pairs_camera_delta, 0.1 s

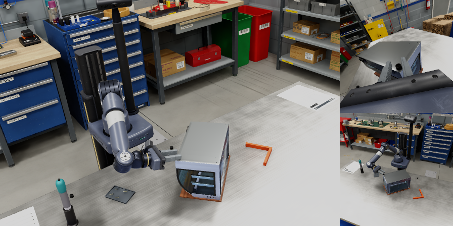R 26 170 1446, 91 -7 41, 40 43 -81, 28. Base. Camera 1088, -9 -86 -50

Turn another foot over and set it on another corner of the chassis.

position x=-2 y=-22 z=+8 rotation rx=-3.9 ry=-2.8 rz=+1.5 | base forward=+0 left=+0 turn_left=+0.0
